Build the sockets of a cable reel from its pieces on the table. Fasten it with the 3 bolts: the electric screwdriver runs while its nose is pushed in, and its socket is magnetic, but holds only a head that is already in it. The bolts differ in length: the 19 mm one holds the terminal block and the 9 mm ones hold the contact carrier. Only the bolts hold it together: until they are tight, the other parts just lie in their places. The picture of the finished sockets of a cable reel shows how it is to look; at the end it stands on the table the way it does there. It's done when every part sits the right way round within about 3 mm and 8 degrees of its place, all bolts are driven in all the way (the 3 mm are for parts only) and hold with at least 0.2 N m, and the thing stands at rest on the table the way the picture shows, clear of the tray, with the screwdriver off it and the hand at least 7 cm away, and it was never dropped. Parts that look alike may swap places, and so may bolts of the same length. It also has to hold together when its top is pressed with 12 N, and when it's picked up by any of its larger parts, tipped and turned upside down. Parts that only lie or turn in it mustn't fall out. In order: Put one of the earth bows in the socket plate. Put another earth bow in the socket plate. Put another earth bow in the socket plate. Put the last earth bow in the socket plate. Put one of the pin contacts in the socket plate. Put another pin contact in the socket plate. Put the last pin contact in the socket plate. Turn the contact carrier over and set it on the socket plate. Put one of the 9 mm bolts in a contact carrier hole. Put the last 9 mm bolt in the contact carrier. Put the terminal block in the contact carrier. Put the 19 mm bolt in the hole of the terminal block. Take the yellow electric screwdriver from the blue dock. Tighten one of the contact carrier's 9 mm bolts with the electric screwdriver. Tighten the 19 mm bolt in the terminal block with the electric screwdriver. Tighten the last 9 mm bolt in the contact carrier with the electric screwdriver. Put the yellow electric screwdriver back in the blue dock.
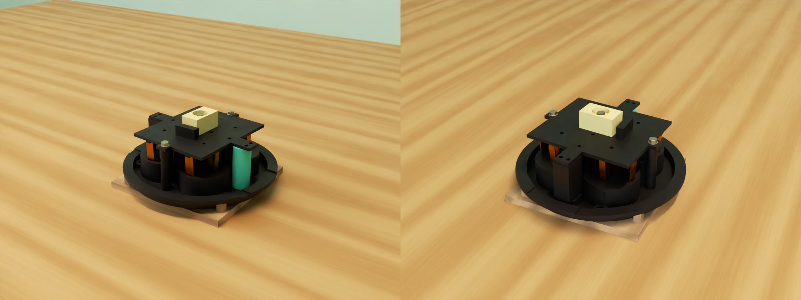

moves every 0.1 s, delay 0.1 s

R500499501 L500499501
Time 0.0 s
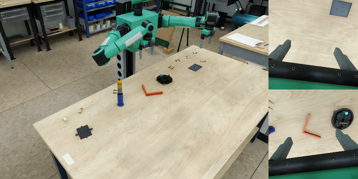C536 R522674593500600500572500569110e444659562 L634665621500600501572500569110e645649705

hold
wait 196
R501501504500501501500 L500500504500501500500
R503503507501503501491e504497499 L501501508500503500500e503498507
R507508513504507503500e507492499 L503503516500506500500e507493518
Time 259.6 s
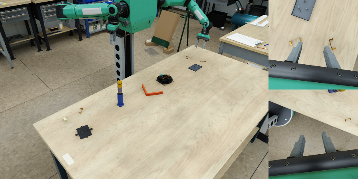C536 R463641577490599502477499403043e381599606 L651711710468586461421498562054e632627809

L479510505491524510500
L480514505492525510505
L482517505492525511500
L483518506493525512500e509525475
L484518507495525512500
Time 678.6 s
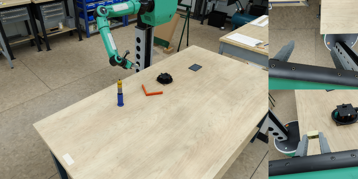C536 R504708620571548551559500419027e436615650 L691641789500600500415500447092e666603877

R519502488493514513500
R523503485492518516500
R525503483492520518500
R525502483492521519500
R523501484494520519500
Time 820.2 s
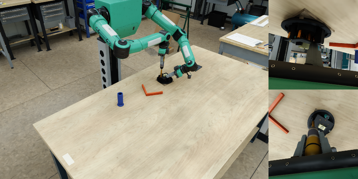C536 R553695607502600499531500595031e479639551 L564726607420557518477499403000e596670686

R498504500
hold
R498504500
hold
R498505500
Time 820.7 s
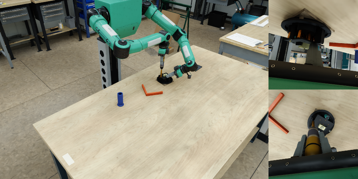C536 R553696607502600499531500595031e479640551 L564726607420557518477499403000e596670686

hold
hold
hold
hold
hold
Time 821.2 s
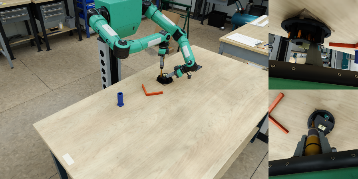C536 R553696607502600499531500595031e479640551 L564726607420557518477499403000e596670686

hold
hold
hold
hold
R499504500
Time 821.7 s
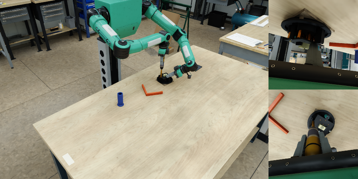C536 R553696607502600499531500595031e479640551 L564726607420557518477499403000e596670686

R499505500
hold
R498504500
hold
hold
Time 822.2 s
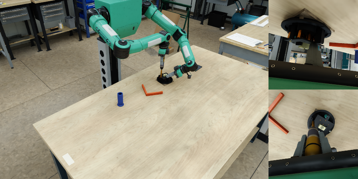C536 R553696607501600499531500595031e479640551 L564726607420557518477499403000e596670686

R498505500
hold
hold
hold
hold
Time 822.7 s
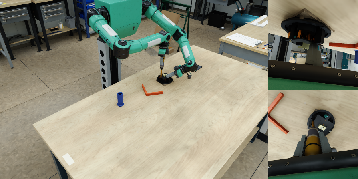C536 R553696607501600499531500595031e479640551 L564726607420557518477499403000e596670686

hold
hold
hold
R498504500500500500500
hold
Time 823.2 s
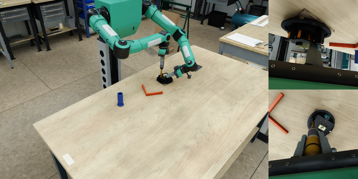C536 R553697607501600499531500595031e479640551 L564726607420557518477499403000e596670686

hold
hold
Re505479498
hold
hold
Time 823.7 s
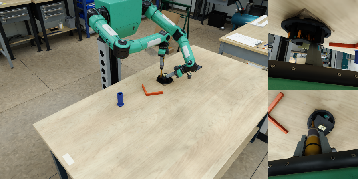C536 R553697607502600499530500595031e479637550 L564726607420557518477499403000e596670686

R499504500500500501500
hold
hold
hold
hold
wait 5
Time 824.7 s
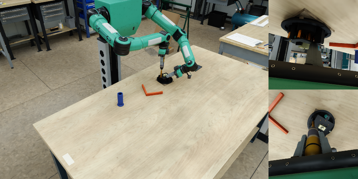C536 R553697607501600499530500595031e480634550 L564726607420557518477499403000e596670686

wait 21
R498502500
R498500499
R498497499
R498494499
R498492500499500500500
R499488501
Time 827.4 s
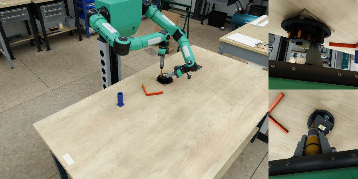C536 R553695607502600500530500595031e479634549 L564726607420557518477499403000e596670686

R501486501 L498503501
R504486503
R507487504
R510489506 L499504501
R513493508500500501500
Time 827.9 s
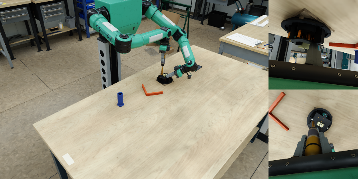C536 R555689608502600499530500595031e481630550 L564726607420557518477500403000e596670686

R514497509
R514499509
R510501507 L498504501
R505503504
R501503502
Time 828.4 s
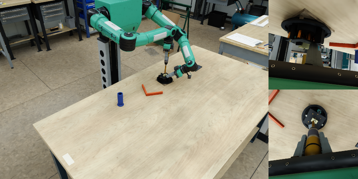C536 R562689612500600499530501595031e488630555 L565726607420557518477499403000e596670686

R499502501
hold
R499500500
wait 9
R499499500
hold
R500500500
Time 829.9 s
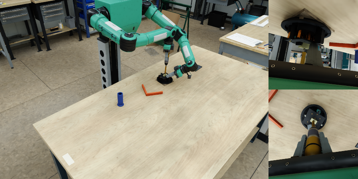C536 R562690613501600499530501595031e489630556 L564726607420557518477500403000e596670686

hold
R499500500
R498500500
R499500500
R499500500
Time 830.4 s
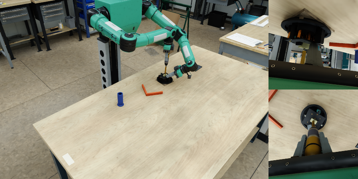C536 R562691613501600499530501595031e489631556 L564726607420557518477500403000e596670686

R499500500
R499500500501500499500
R499499500500500500500
hold
R499499500500500500500
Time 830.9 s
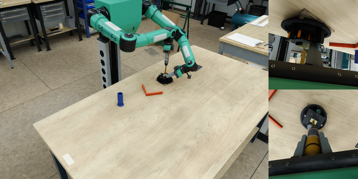C536 R562691613501600499530501595031e489631556 L564726607420557518477500403000e596670686

R499499500
hold
hold
hold
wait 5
R499500500
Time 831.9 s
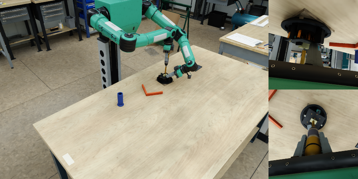C536 R562691613501600499530500595031e489631556 L564726607420557518477499403000e596670686

R499501500
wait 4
R499500501
hold
hold
hold
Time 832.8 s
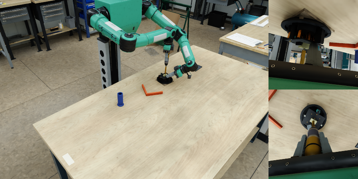C536 R562691613501600499530500595031e489631556 L564726607420557518477499403000e596670686

hold
hold
Re500497499
hold
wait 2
R499501500
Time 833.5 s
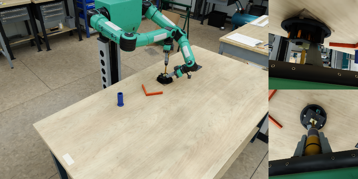C536 R562691613501600499530500595031e489630555 L564726607420557518477500403000e597670686

R499503500
R499504500
hold
R499503500
R499504500
R499504499
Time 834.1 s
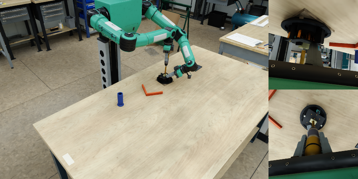C536 R562691613501600500530500595031e489630556 L564726607420557518477499403000e597670686

R498504499
R498504500
R499504501501500500500
hold
R500505498
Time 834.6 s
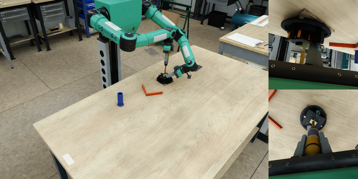C536 R562692613501600500530500595031e489631556 L564726607420557518477499403000e597670686

hold
hold
hold
hold
hold
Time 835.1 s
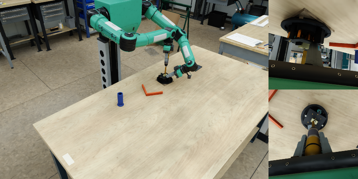C536 R562692612500600499530501595031e489630556 L564726606420557518477500403000e597670686

R500504500
hold
R498505499
hold
hold
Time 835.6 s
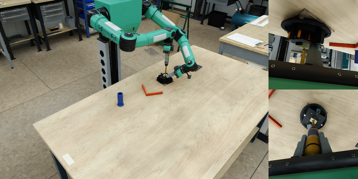C536 R562692612502600498531501595031e489630555 L564726607420557518477500403000e597670686

hold
hold
R500504499
hold
R498505500
